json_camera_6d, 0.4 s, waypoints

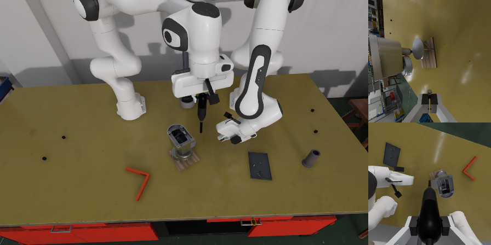R 64 -87 689, 4 68 73, -96 23 -16, 33. L 176 73 924, -72 47 50, 67 31 68, 2. Camera 884, -4 -67 -74
{"right": {"position": [0.064, -0.087, 0.689], "rotation": [0.276, 0.699, -0.660, -0.960, 0.228, -0.160], "gripper": 0.033}, "left": {"position": [0.176, 0.073, 0.924], "rotation": [-0.168, -0.825, 0.540, 0.669, 0.307, 0.677], "gripper": 0.002}}

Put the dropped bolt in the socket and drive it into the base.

{"right": {"position": [0.076, -0.093, 0.691], "rotation": [0.287, 0.703, -0.651, -0.957, 0.239, -0.165], "gripper": 0.023}, "left": {"position": [0.169, 0.066, 0.906], "rotation": [-0.336, -0.928, 0.160, 0.421, 0.004, 0.907], "gripper": 0.000}}
